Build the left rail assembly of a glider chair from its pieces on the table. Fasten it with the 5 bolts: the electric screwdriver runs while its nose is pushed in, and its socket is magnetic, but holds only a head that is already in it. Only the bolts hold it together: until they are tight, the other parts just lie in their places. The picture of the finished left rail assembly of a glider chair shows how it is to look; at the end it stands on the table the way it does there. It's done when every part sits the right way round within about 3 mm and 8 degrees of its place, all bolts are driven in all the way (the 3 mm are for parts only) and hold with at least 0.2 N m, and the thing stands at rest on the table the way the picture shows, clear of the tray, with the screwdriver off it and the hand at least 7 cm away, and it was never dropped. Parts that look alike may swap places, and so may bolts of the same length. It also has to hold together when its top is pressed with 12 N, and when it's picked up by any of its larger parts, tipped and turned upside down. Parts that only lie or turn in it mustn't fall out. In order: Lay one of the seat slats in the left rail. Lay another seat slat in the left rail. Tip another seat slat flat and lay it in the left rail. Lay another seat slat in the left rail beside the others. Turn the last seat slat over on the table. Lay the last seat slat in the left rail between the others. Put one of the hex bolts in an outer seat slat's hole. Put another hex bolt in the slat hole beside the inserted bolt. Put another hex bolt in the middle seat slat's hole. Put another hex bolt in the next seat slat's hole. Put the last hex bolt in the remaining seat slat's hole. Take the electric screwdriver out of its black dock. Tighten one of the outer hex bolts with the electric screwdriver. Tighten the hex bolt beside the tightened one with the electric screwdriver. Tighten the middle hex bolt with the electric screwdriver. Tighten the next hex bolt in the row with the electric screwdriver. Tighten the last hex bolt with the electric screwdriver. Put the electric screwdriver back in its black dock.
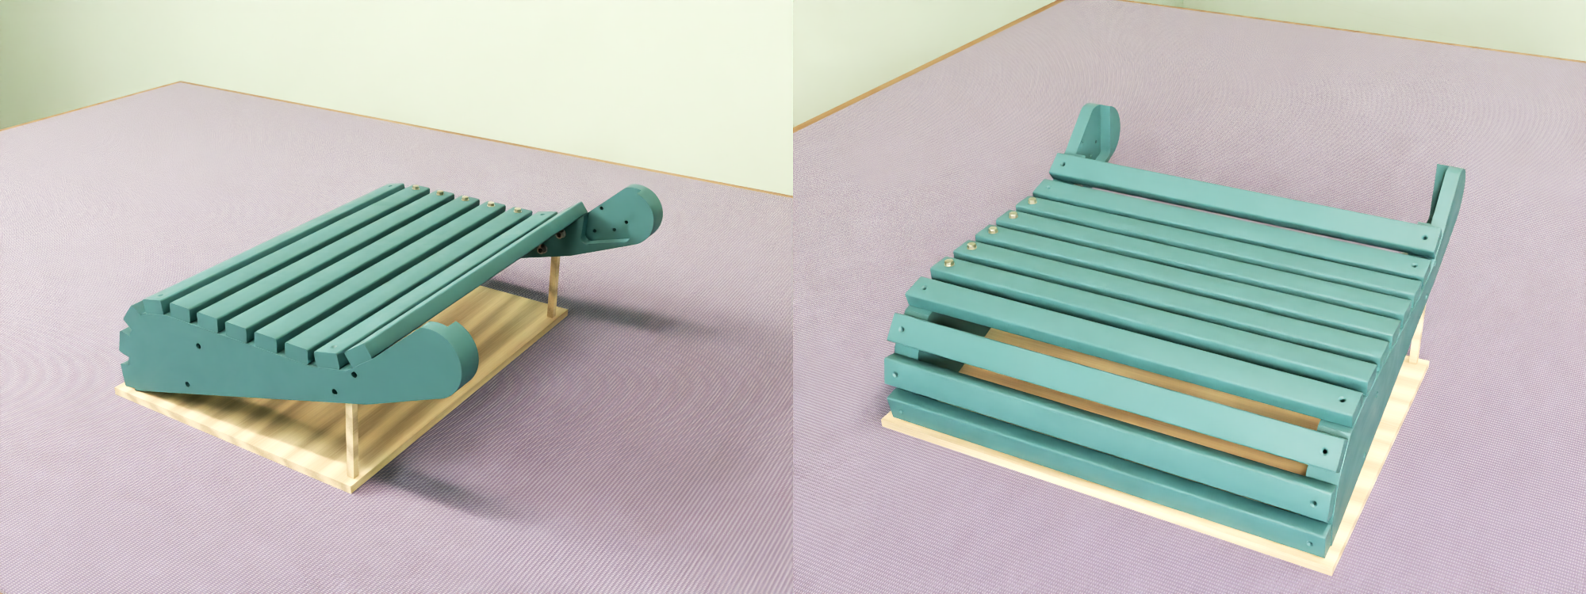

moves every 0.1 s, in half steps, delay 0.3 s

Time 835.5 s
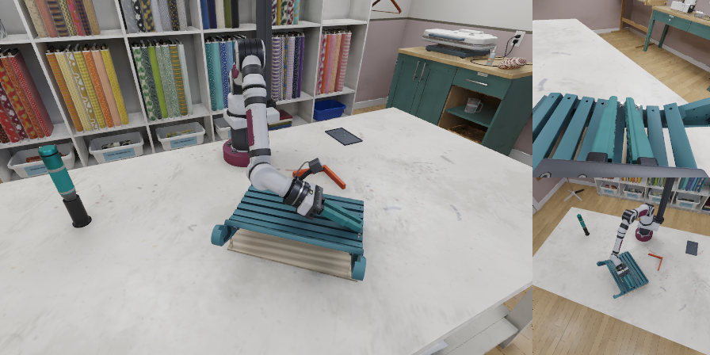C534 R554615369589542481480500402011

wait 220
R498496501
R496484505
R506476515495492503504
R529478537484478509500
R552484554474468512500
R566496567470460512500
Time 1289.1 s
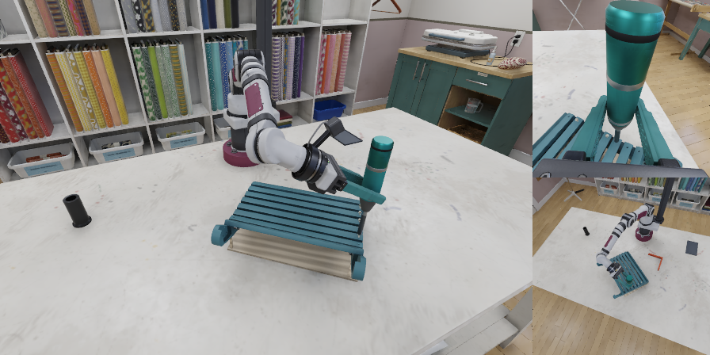C534 R556588364588547512512502401038

hold
hold
hold
hold
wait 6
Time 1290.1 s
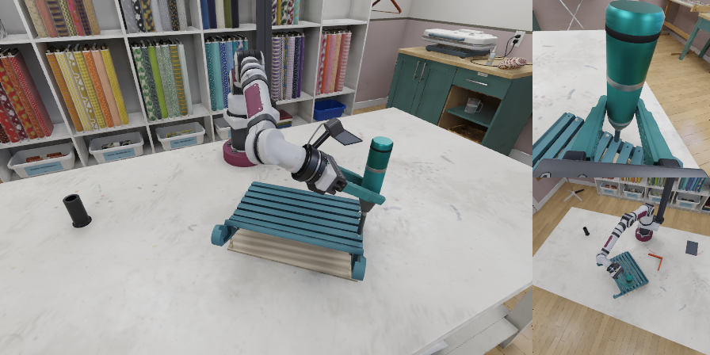C534 R556588364588547512512503401038

hold
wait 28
R501500502
R501498502
R500498500
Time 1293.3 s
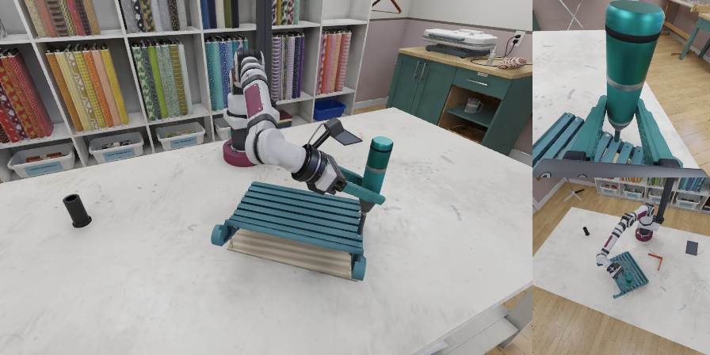C534 R556588364588547512512503401038

R500496500
R500492500
hold
R501496497
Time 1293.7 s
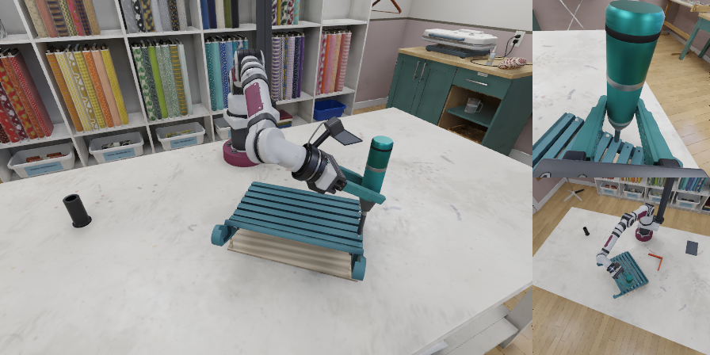C534 R556588364587547512512503401038

R500496496
hold
R498498496
hold
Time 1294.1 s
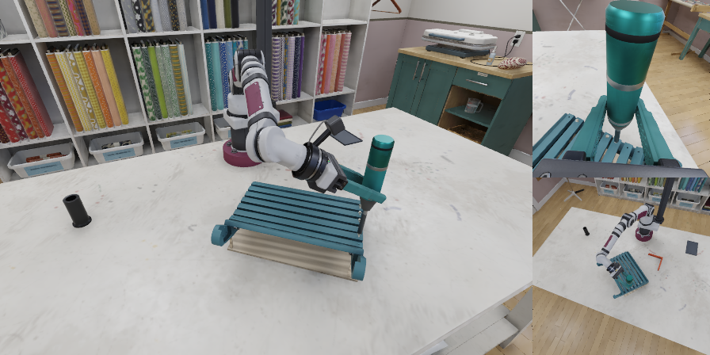C534 R557587364587547512512503401038

hold
hold
hold
hold
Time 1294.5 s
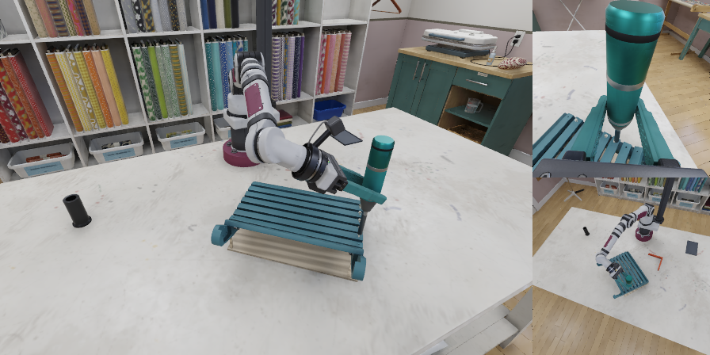C534 R556587363587547512512503401038

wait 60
R499496498
R499494494
R498494492
R497496490
R497498490
hold
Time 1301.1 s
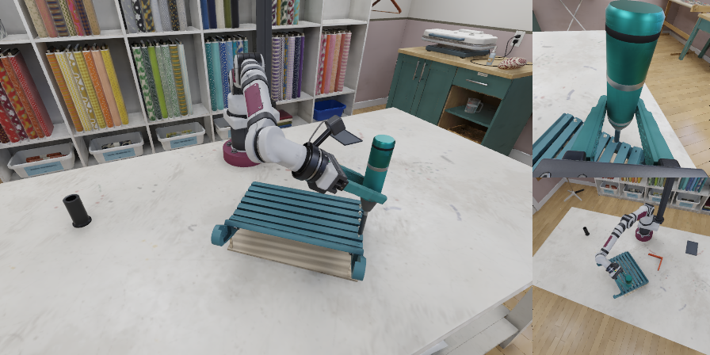C534 R556586363587547512512503401038

hold
hold
hold
hold
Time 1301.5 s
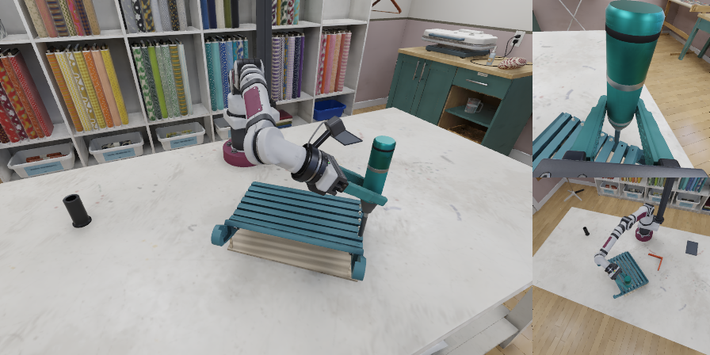C534 R556586361587547512512503401038

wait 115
R500498500500504500500
R499498498500508500500
R498496496500514500500
R496496497500520500500
R496496497500526500500
R496500497500530500500
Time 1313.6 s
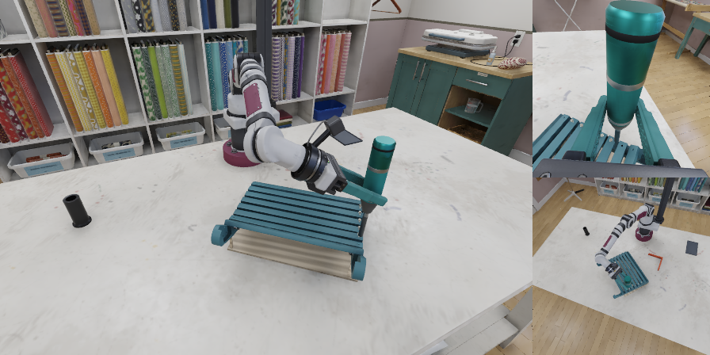C534 R556586361588547508508503400038

R495498498500530500500
R496496500501530502500
R496498500501526502500
R496498500500520500500
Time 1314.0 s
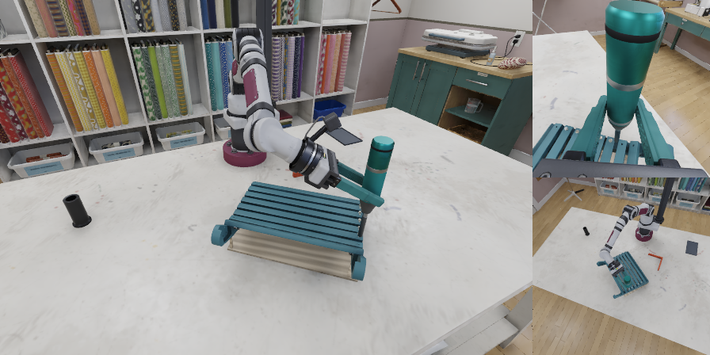C534 R555586360588546490488503401038

R497498499500514500500
R499498498500508500500
hold
hold
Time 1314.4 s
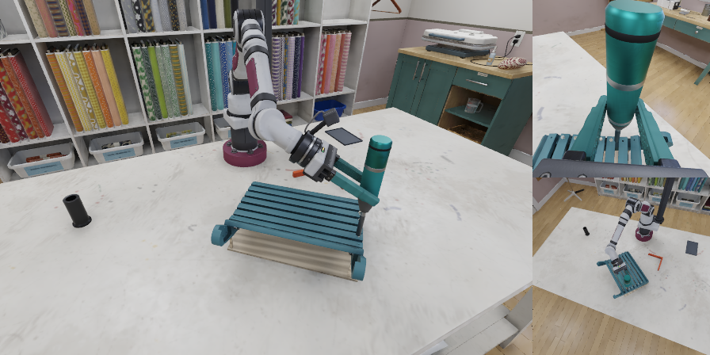C534 R554586360585547475470503405038

R500498500500500500500
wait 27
R499498503
R504498507
R508498511
R508502511
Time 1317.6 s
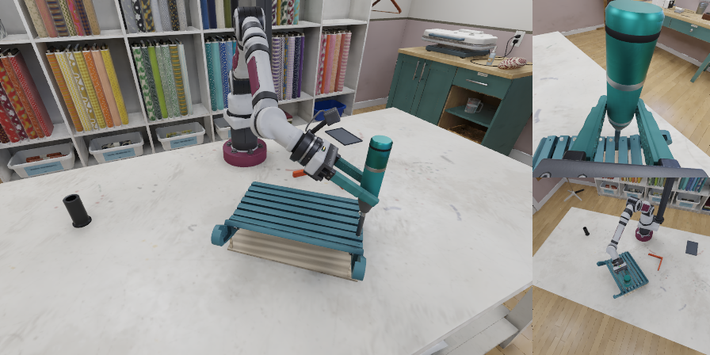C534 R554586359584547473468503405038

R506504511
R503504505
R501502502
R500502500
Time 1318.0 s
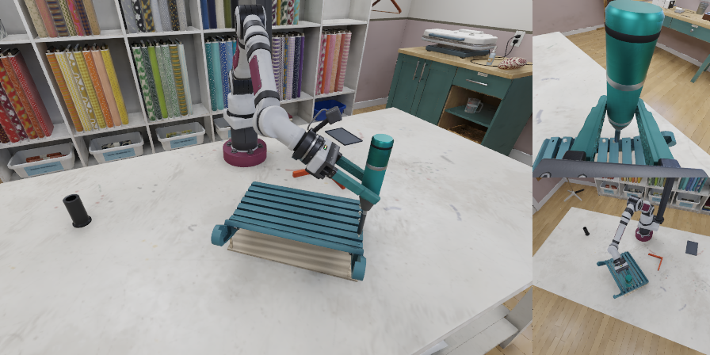C534 R556586361584547473468503405038

hold
R500500500
R498502501
hold
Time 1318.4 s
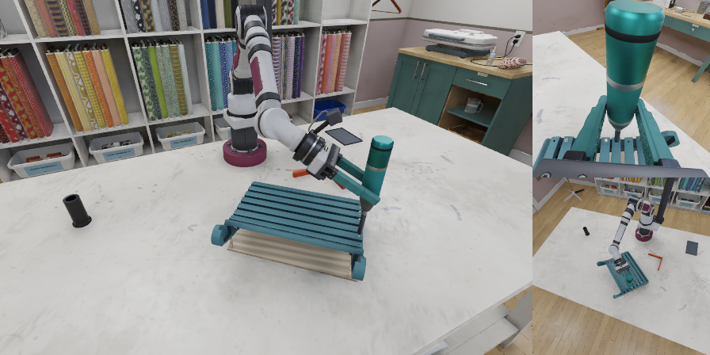C534 R556587362584547473468503405038

hold
R500504500
hold
hold
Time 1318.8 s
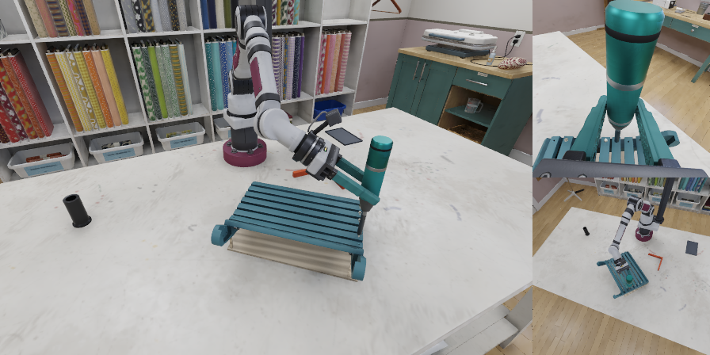C534 R556588362584547473468503405038

hold
hold
hold
hold
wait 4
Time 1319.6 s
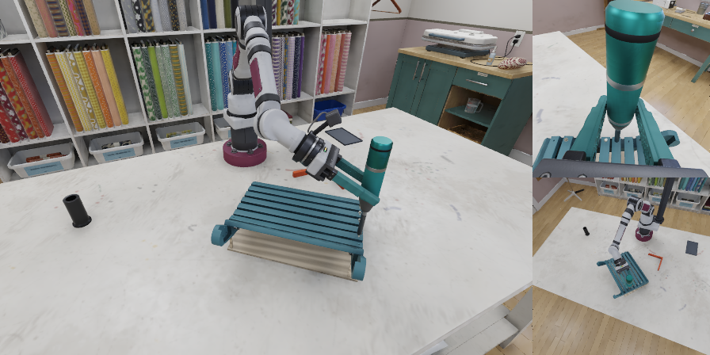C534 R556588362584547473468503405038

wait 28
R500500500
R500498500
R500496500
R500496500
R502490499
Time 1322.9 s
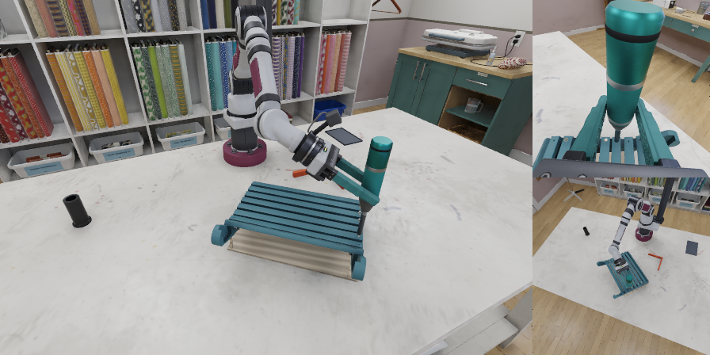C534 R556588362584547473468503405038

R500490500
R499494498
hold
R499498498
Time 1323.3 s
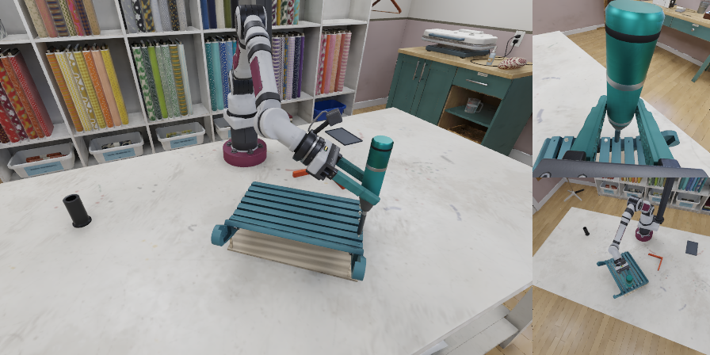C534 R556587362584547473468503405038

R499496498
R500498496
hold
hold
hold
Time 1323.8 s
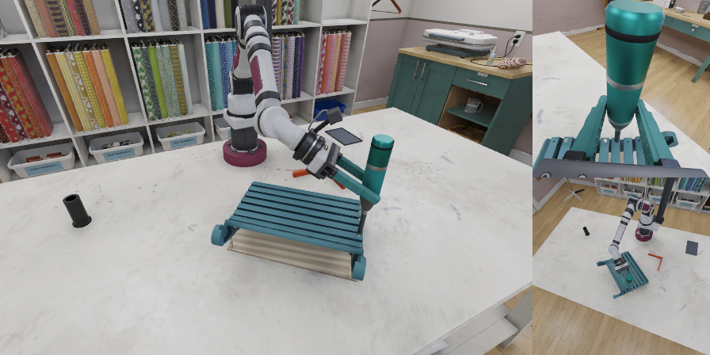C534 R556587362584547473468503405038

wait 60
R498496496
R498494492
R497494490
R496496488
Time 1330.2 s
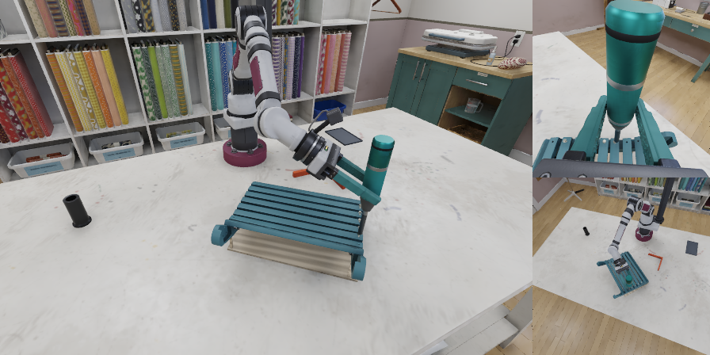C534 R556587361584547473468503405038

hold
R498498496
hold
hold
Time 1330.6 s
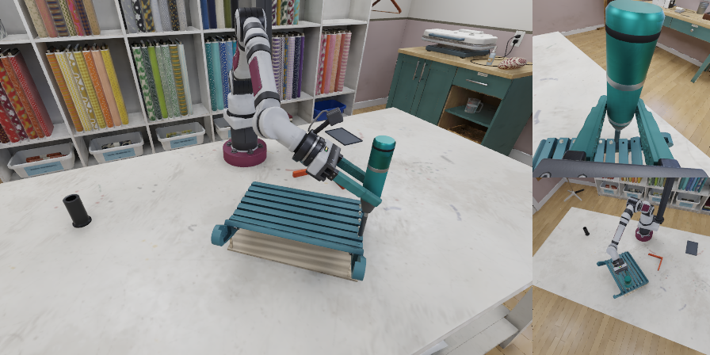C534 R555586359584547473468503405038

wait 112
R500498500500502500500
R497498499500504500500
R497498499500510500500
R497498499500516500500
R497498499500522500500
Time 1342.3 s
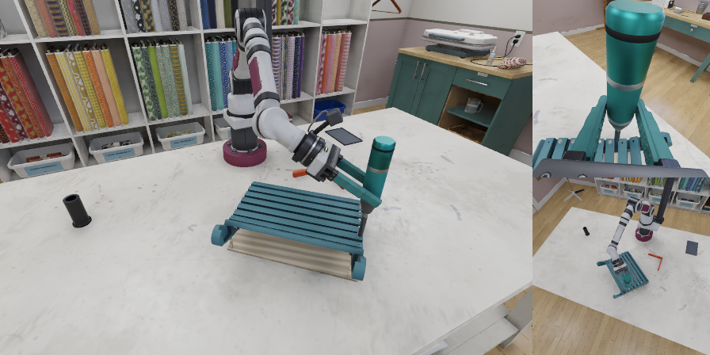C534 R555586359584547472467503406038

R497498499500524500500
R496498500500522500500
R496498500500516500500
R498498501500508500500
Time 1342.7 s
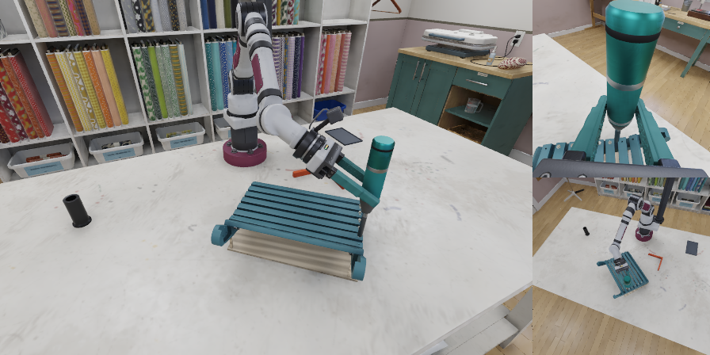C534 R555586358580547463457503410038

hold
hold
hold
hold
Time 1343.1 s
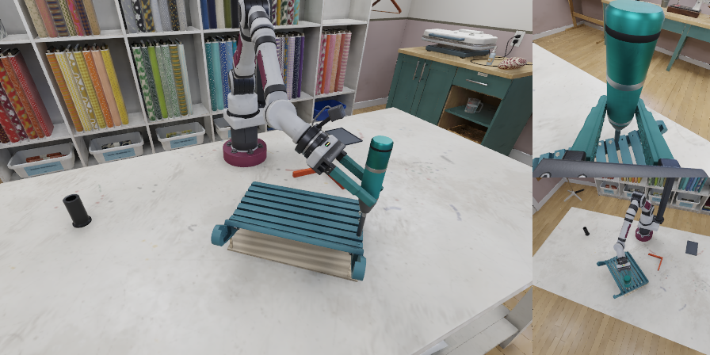C534 R554586358575547454446503416038

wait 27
R503498505
R506500511
R506502515
R505504513
R504504507
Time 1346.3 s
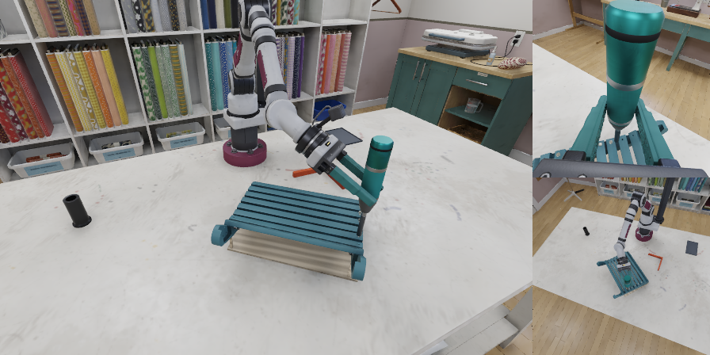C534 R554586359575547454446503416038

R501504502
hold
R498500501
R500502500
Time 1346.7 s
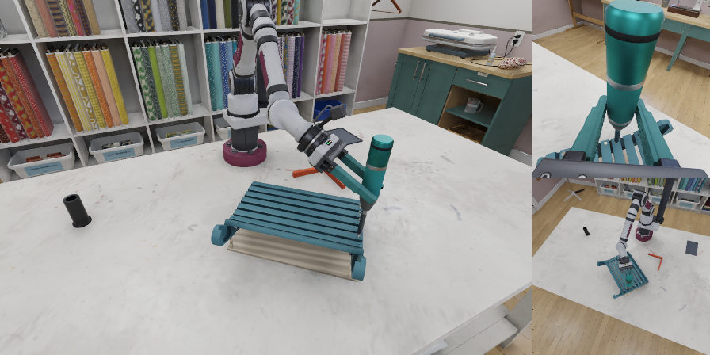C534 R555587361575547453446503416038

R500502500
hold
R500500500
R500500500
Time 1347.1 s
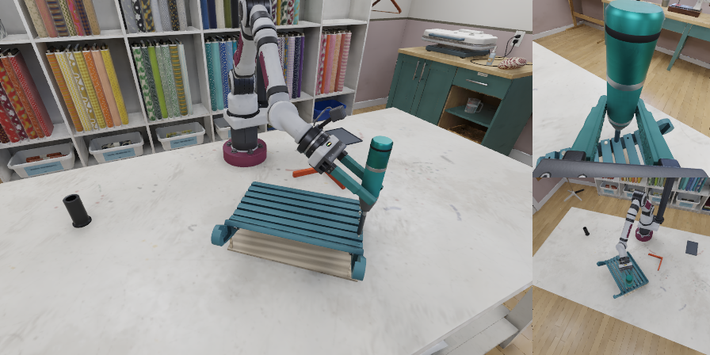C534 R555588361575547454446503416038

hold
hold
hold
hold
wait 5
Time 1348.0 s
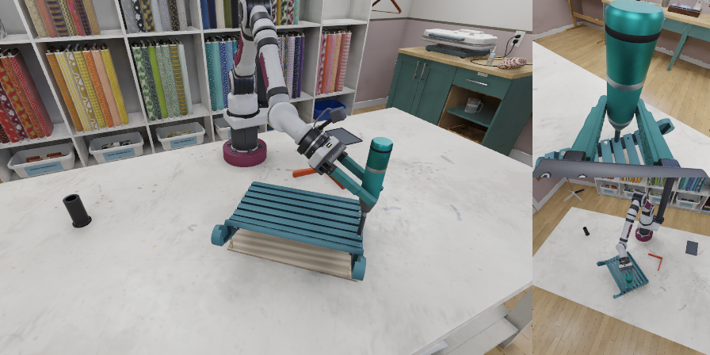C534 R555588361575547453446503416038

hold
hold
hold
hold
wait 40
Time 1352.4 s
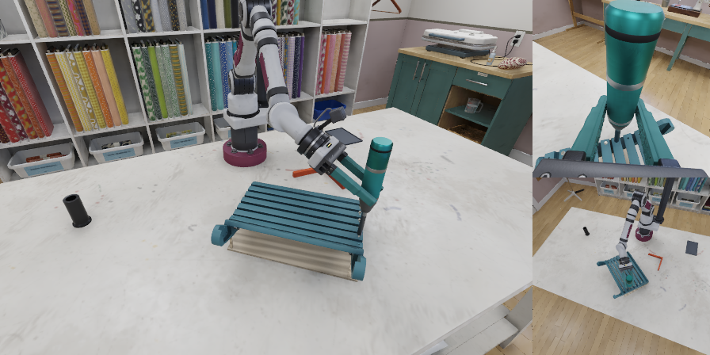C534 R555588361575547453446503416038

hold
hold
hold
hold
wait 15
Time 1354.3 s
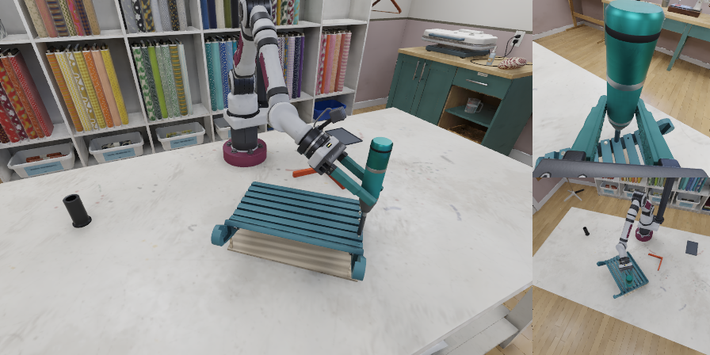C534 R555588361575547453446503416038

hold
hold
hold
hold
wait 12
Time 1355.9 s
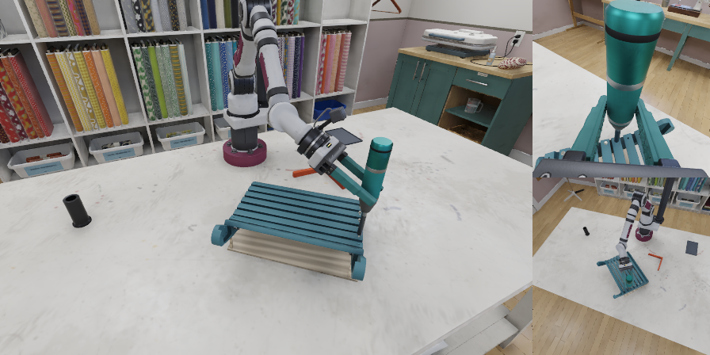C534 R555588361575547453446503416038

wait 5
R498498501
R498494501
R500492500
R500492500
R500492500
hold
R501496497
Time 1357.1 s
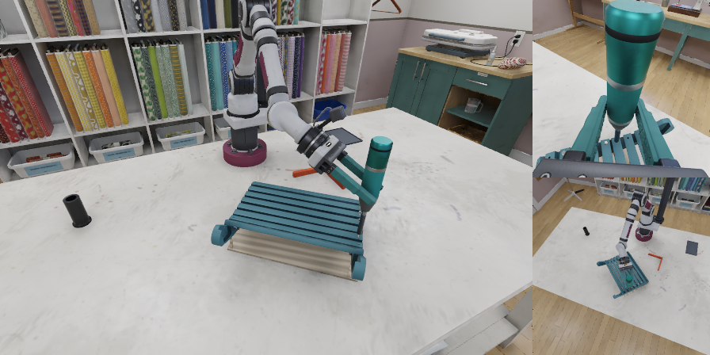C534 R555588361575547454446503416038

hold
R501498497
hold
R499496498
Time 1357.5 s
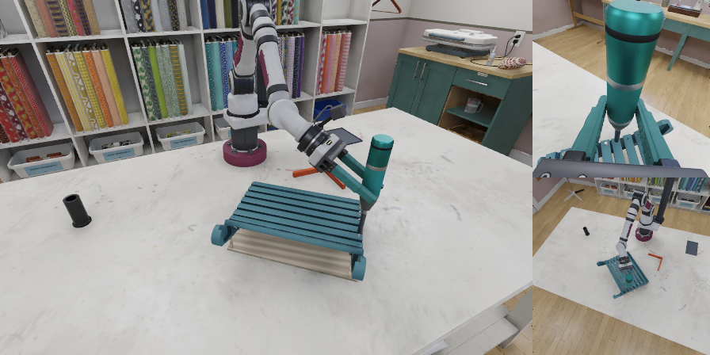C534 R555587361575547454446503416038

R499496498
hold
hold
hold
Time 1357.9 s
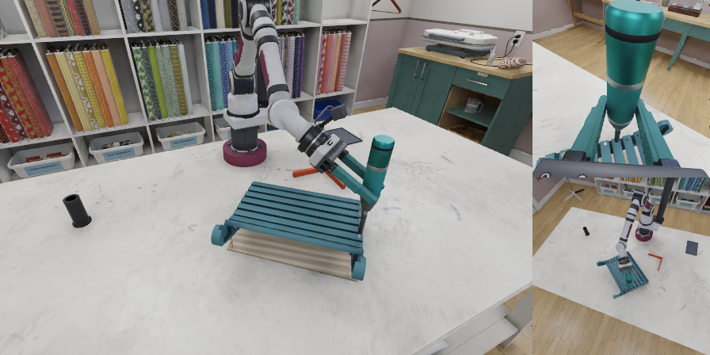C534 R555587361575547454446503416038

hold
hold
hold
hold
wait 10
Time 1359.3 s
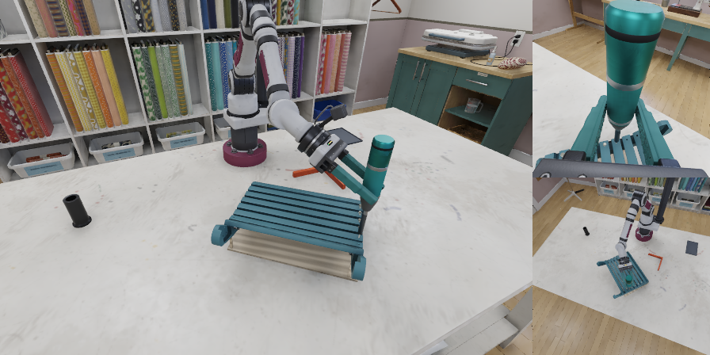C534 R555587360575547454446503416038

hold
hold
hold
hold
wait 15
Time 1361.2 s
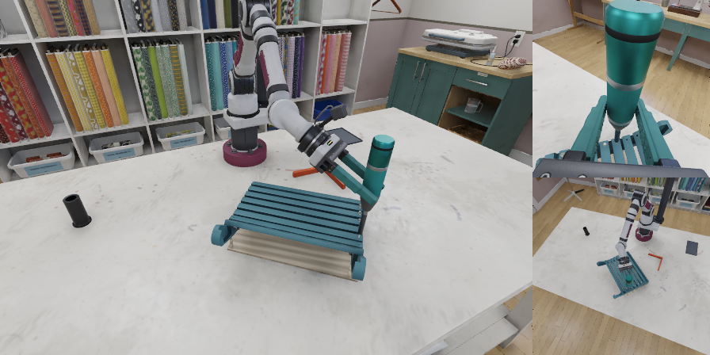C534 R555587360575547454446503416038

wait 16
R499500498
R499504498
R500504500
R501502502
R501502502
R501502502
hold
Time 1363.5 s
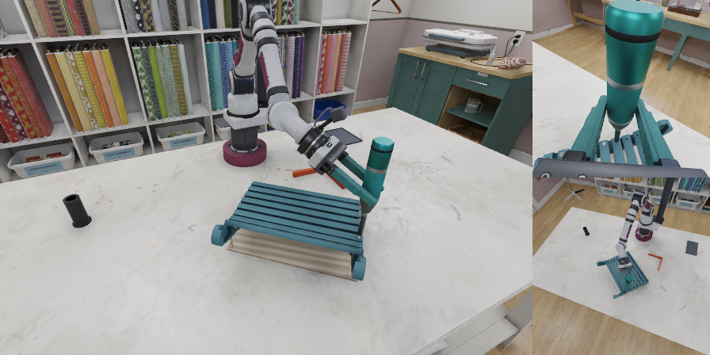C534 R555588360575547454446503416038

R500500500
R500500500
R500502500
R502502499
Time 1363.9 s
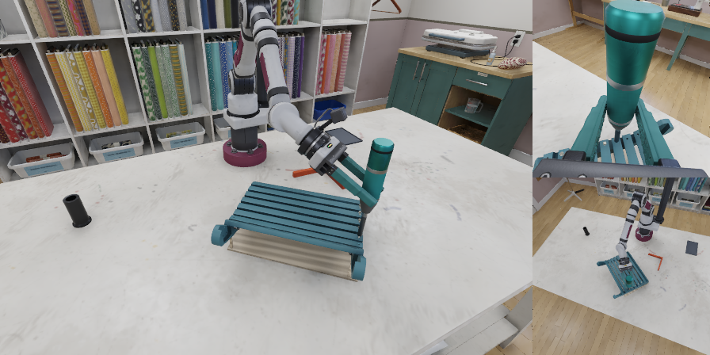C534 R555588360575547454446503416038

hold
hold
hold
hold
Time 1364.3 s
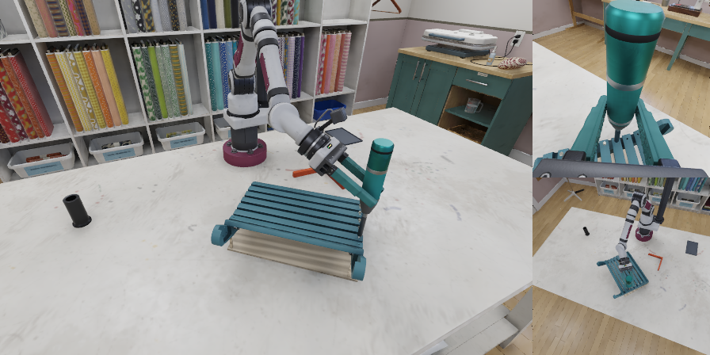C534 R556588360575547454446503416038

hold
hold
hold
hold
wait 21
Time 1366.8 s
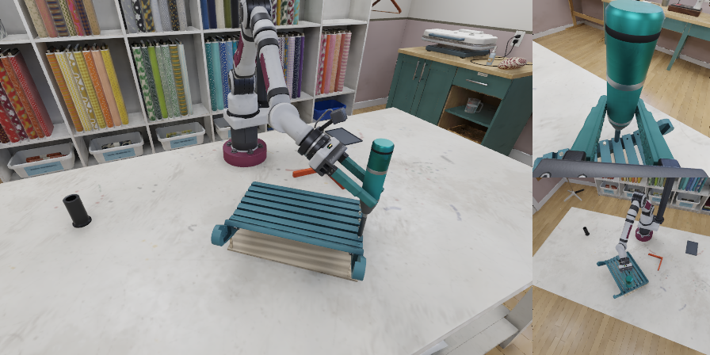C534 R556588360575547454446503416038

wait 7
R500502500
hold
R500504500
hold
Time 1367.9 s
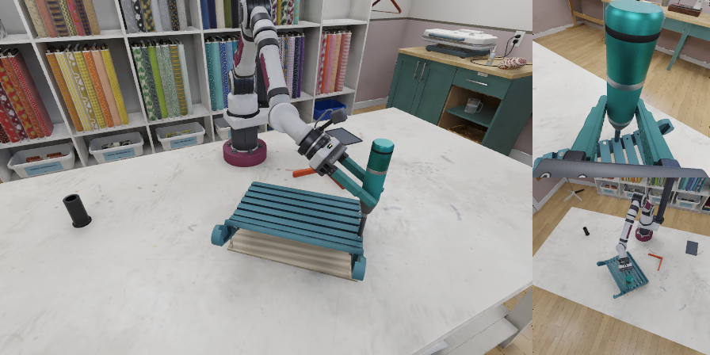C534 R556588360575547454446503416038

R500506500
hold
hold
hold
